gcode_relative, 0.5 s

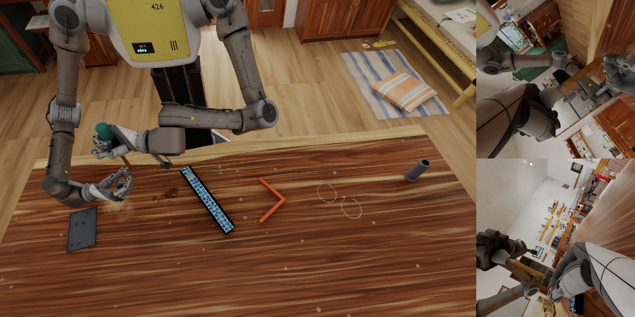R 485 -133 154, -57 78 25, 81 59 -2, 0, tips 19 45 123, 20 57 123, 7 48 71, -11 45 64. L 517 -177 312, 46 -89 -4, 89 46 4, 0, tips 22 -63 116, 21 -40 74, 6 -39 73, -10 -36 67. Base. Camera 954 203 869, -56 4 -83, 11 99 -2

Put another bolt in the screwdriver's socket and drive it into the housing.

T1 G91 G1 X-0.8 Y0.4 Z2.3
T2 G91 G1 X-13.3 Y-9.9 Z-0.9 A-0.5 B-1.6 C-12.4 S0.0
